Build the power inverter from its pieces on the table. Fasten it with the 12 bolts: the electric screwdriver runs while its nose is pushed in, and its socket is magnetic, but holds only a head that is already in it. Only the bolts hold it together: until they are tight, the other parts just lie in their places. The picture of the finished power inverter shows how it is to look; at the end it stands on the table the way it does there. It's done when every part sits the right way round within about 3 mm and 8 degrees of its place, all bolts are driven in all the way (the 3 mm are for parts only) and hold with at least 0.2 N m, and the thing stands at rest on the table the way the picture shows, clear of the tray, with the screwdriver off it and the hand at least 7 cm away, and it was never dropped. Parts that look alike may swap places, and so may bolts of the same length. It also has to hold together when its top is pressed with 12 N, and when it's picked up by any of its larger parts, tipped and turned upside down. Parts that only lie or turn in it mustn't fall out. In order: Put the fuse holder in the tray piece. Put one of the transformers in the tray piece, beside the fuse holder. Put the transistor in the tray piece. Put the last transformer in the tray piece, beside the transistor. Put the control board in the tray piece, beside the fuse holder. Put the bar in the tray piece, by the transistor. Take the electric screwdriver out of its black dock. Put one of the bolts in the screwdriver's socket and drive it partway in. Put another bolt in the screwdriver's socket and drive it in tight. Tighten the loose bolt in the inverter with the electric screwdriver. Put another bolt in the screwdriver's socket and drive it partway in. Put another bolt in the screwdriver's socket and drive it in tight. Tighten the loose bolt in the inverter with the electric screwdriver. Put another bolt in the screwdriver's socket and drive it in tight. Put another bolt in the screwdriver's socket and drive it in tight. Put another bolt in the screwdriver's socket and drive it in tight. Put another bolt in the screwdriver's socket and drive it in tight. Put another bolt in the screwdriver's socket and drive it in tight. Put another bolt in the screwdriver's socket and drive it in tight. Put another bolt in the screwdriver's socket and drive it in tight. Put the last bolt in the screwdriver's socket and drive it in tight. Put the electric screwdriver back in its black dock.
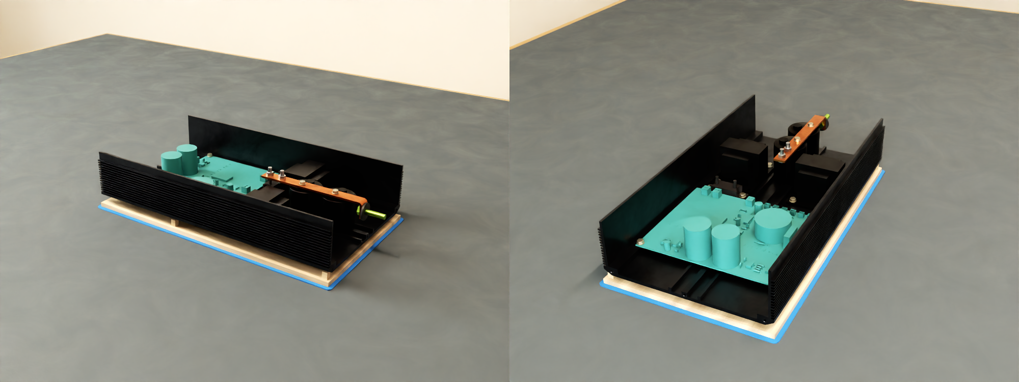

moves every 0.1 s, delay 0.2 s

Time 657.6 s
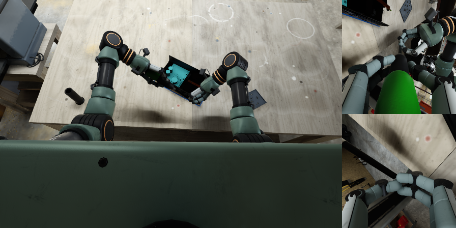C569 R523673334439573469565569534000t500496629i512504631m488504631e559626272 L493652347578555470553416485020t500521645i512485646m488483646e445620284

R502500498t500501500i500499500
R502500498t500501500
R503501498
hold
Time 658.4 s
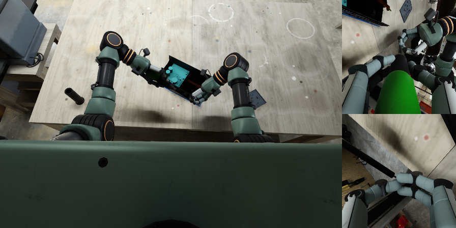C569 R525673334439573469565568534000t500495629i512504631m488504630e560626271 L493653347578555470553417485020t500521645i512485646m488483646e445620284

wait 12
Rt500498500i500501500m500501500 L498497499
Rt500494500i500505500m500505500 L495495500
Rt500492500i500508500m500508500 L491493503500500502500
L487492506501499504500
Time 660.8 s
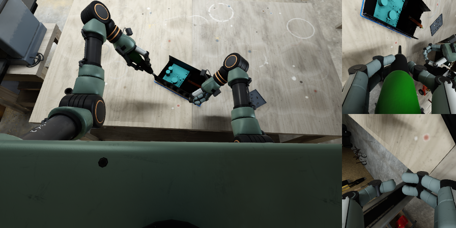C569 R525674334439573469565568534009t500486629i512512631m488512631e560626271 L468648368549586484585449487020t500521645i512485646m488483646e440610298

L465495533506495523500
L465496534506496523500
L469497530505497521500
L472496525505498519500i500526486
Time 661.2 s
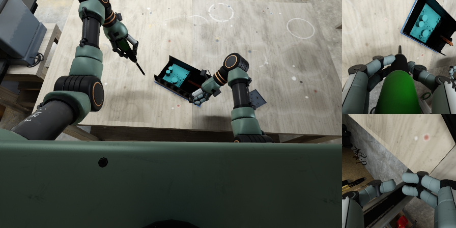C569 R525673333439573469565568534009t500486629i512512631m488512631e560626271 L451648383519598493598481490020t500522645i512486646m488483646e441600307

L481497517504498514500
L491498508503499508500
L496498503
hold
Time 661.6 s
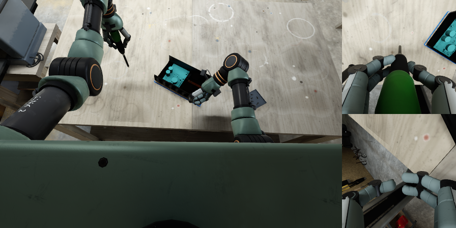C569 R525673333439573469565568534009t500486629i512512631m488512631e560626271 L442647392498600498600502493020t500522645i512486646m488483646e443593312

hold
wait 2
B500499500
B499493500
L501497498 B497484500
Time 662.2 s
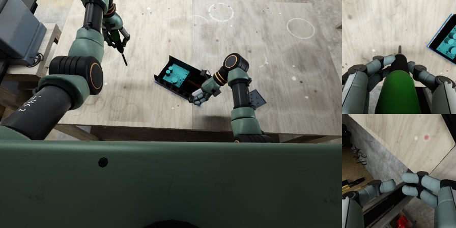C569 R525673333439573469565569534009t500486629i512512631m488512631e560626271 L442647392497600499600503493020t500522645i512486646m488483646e443593312

B494474500
B492464500
B490455500
B488448500
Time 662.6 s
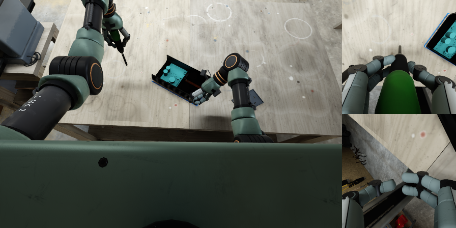C569 R526673333439573469565568533009t500486629i512512631m488512631e565626270 L443648392498600499600502493020t500522645i512486646m488483646e447593311

B487443500
B486439500
B486435499
B485434499
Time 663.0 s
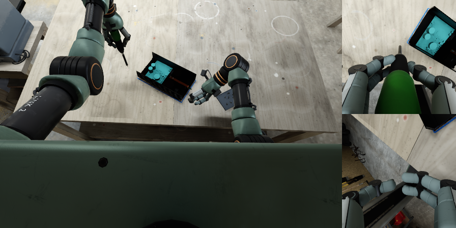C569 R525673333439573469565568534009t500486629i512512631m488512631e564626270 L442647392497600499600503493020t500522645i512486646m488483646e446593311

B485434500
B486437500
B486439500
B488446500
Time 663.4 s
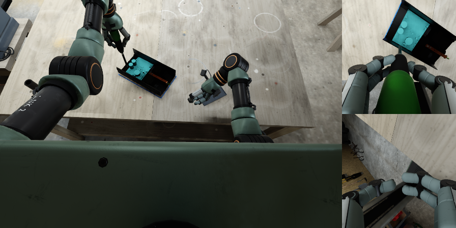C569 R524673333439573469565569534009t500486629i512512631m488512631e563626270 L442647392497600499600503493020t500522645i512486646m488483646e446593311

B489451500
B491460500
B493469500
B495478500
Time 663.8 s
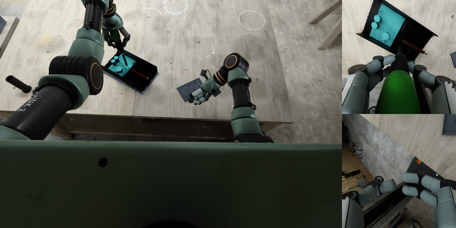C569 R524674334439573469564569534009t500486629i512512631m488512631e561626271 L441647392497600499600503493020t500522645i512486646m488483646e443593312

B497488500
hold
hold
hold
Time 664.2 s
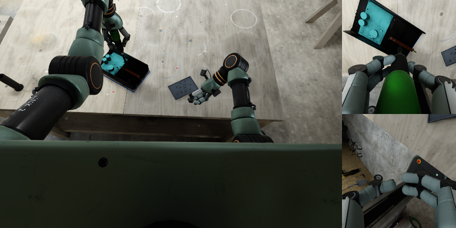C569 R524674334439573469564569534009t500486629i512512631m488512631e559626271 L441647392497600499600503493020t500522645i512486646m488483646e441592312

hold
hold
hold
hold
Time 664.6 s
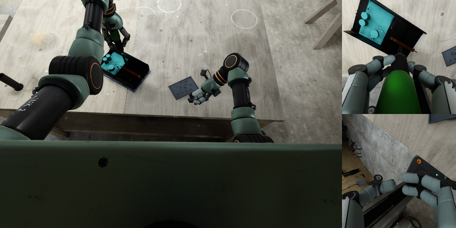C569 R525673333439573469565568534009t500486629i512512631m488512631e561626271 L442647392497600499600503493020t500522645i512486646m488483646e443593312

hold
hold
hold
hold
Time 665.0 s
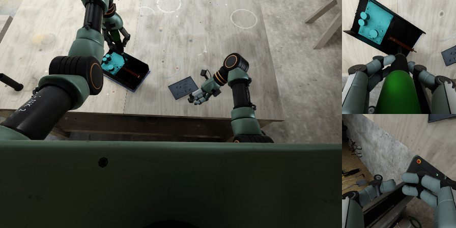C569 R525673333439573469565569534009t500486629i512512631m488512631e560626271 L442647392497600499600503493020t500522645i512486646m488483646e443593312

hold
hold
hold
hold
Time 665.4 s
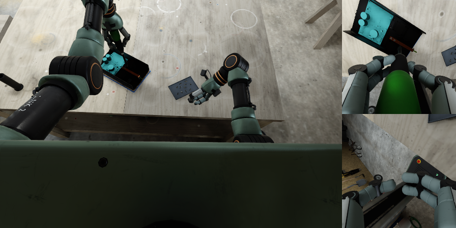C569 R525673333439573469565568534009t500486629i512512631m488512631e560626271 L442647392497600499600503493020t500522645i512486646m488483646e443593312

hold
hold
hold
hold
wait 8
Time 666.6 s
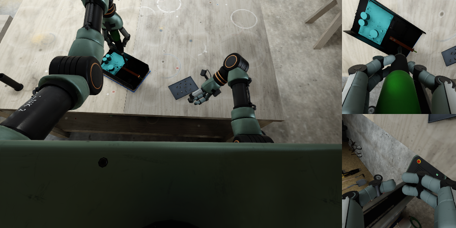C569 R525673333439573469565568534009t500486629i512512631m488512631e560626271 L442647392497600499600503493020t500522645i512486646m488483646e443593312

hold
hold
hold
hold
hold
hold
hold
Li500525487
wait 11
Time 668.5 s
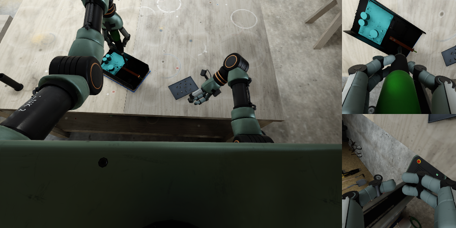C569 R525673333439573469565568534009t500486629i512512631m488512631e560626271 L442647392497600499600503493020t500522645i512486646m488483646e443593312

hold
hold
hold
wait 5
Lt500469485
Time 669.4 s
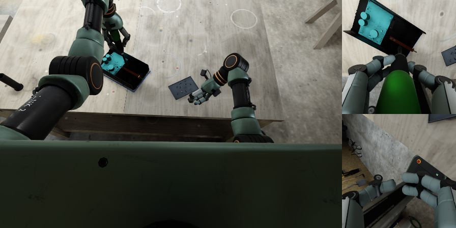C569 R525673333439573469565568534009t500486629i512512631m488512631e560626271 L442647392497600499600503493020t500522645i512486646m488483646e443593312

hold
hold
Lm500527486
hold
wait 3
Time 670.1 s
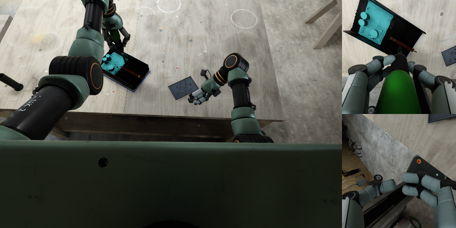C569 R525673333439573469565568534009t500486629i512512631m488512631e560626271 L442647392497600499600503493020t500522645i512486646m488483646e443593312

hold
hold
hold
hold
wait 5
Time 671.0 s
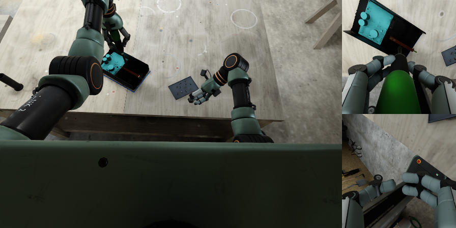C569 R525673333439573469565568534009t500486629i512512631m488512631e560626271 L442647392497600499600503493020t500522645i512486646m488483646e443593312

hold
hold
hold
hold
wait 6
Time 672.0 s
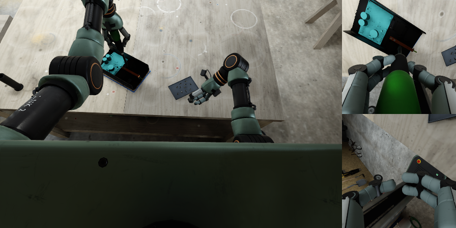C569 R525673333439573469565568534009t500486629i512512631m488512631e560626271 L442647392497600499600503493020t500522645i512486646m488483646e443593312

hold
hold
hold
hold
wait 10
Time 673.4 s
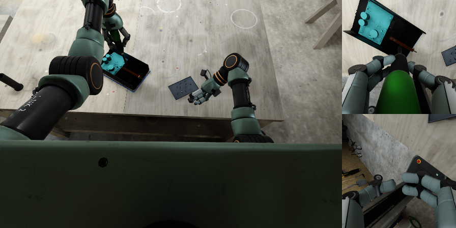C569 R525673333439573469565568534009t500486629i512512631m488512631e560626271 L442647392497600499600503493020t500522645i512486646m488483646e443593312

hold
hold
hold
hold
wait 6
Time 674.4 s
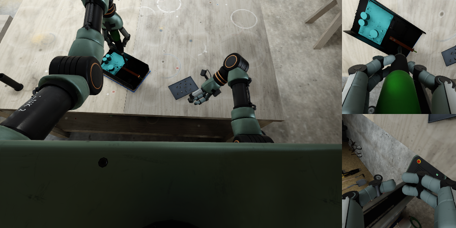C569 R525673333439573469565568534009t500486629i512512631m488512631e560626271 L442647392497600499600503493020t500522645i512486646m488483646e443593312

hold
hold
hold
hold
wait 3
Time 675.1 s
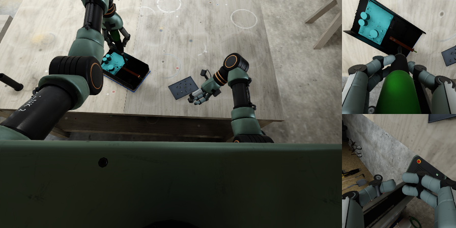C569 R525673333439573469565568534009t500486629i512512631m488512631e560626271 L442647392497600499600503493020t500522645i512486646m488483646e443593312

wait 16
Li500525488
hold
hold
hold
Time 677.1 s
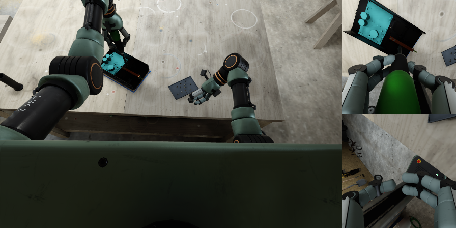C569 R525673333439573469565568534009t500486629i512512631m488512631e560626271 L442647392497600499600503493020t500522645i512486646m488483646e443593312

hold
hold
hold
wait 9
L500501498
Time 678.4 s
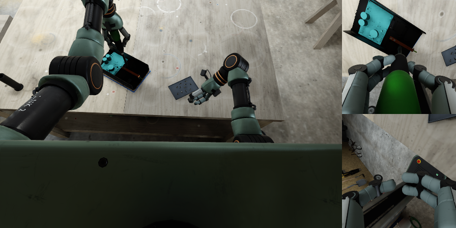C569 R525673333439573469565568534009t500486629i512512631m488512631e560626271 L442647392497600499600503493020t500522645i512486646m488483646e443593312

L499504499
L498509499
L498513499
L499514499
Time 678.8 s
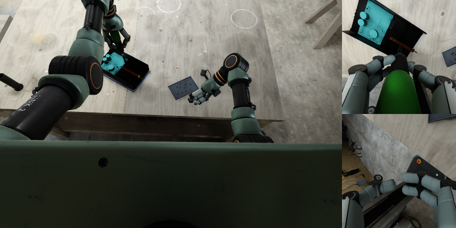C569 R525673333439573469565568534009t500486629i512512631m488512631e560626271 L441650392497600499600503493020t500522645i512486646m488483646e442592312

L500512499
L500507498
L501503498
L501500498
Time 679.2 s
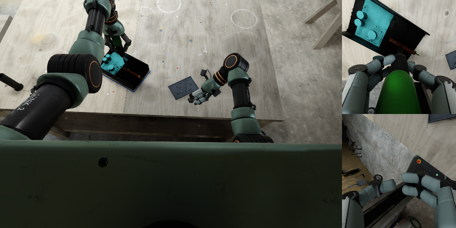C569 R525673333439573469565568534009t500486629i512512631m488512631e560626271 L441656392497600499600503493020t500522645i512486646m488483646e442592313

hold
hold
L500497498
hold
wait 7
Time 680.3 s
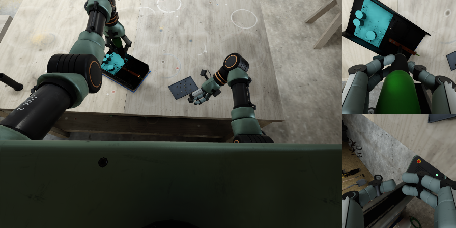C569 R525673333439573469565568534009t500486629i512512631m488512631e560626271 L441657393497600499600503493020t500522645i512486646m488483646e442592313

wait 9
Lm500527487
hold
hold
L500498498
L501500498
L501500498
L500499498
L500499499
L500500499
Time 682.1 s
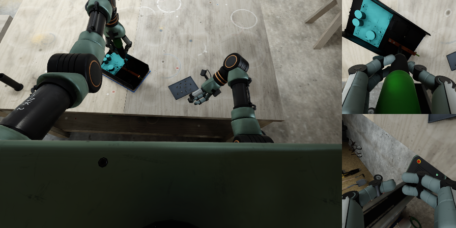C569 R525673333439573469565568534009t500486629i512512631m488512631e560626271 L441658393497600499600503493020t500522645i512486646m488483646e442591313

hold
hold
hold
hold
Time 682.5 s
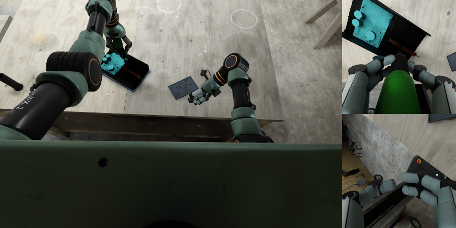C569 R525673333439573469565568534009t500486629i512512631m488512631e560626271 L441658393497600499600503493020t500522645i512486646m488483646e442590313

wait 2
L500499497
hold
L501500496
hold
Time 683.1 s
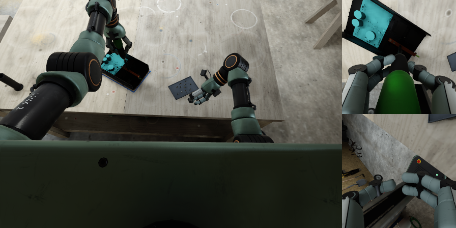C569 R525673333439573469565568534009t500486629i512512631m488512631e560626271 L441659393497600499600503493020t500522645i512486646m488483646e442591313

L500499497
L500499498
L500499498
hold
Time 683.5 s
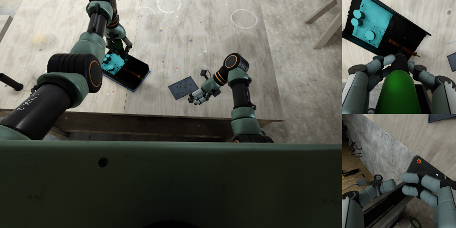C569 R525673333439573469565568534009t500486629i512512631m488512631e560626271 L441659393497600499600503493020t500521645i512486646m488483646e442591313

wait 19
Li500524488
hold
hold
L500501498
L500502498
L500502497
hold
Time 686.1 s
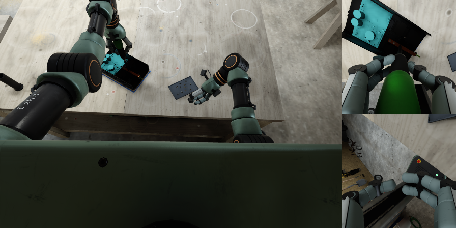C569 R525673334439573469565568534009t500486629i512512631m488512631e560626271 L441660393497600499600503493020t500521645i512486646m488483646e442591314

L499503497
hold
hold
L500503497
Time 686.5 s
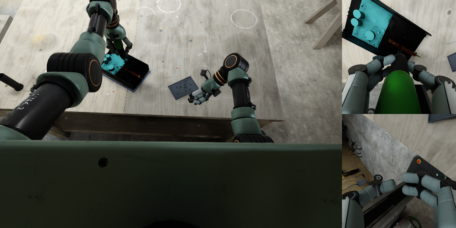C569 R525673334439573469565569534009t500486629i512512631m488512631e560626271 L441660393497600499600503493020t500521645i512486646m488483646e442591314

hold
L500503497
hold
hold
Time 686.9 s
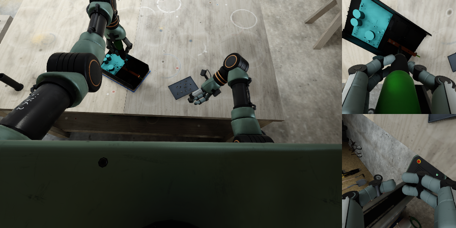C569 R525673334439573469565568534009t500486629i512512631m488512631e560626272 L441660393497600499600503493020t500521645i512486646m488483646e442591314

L500503497
L500504497
hold
hold
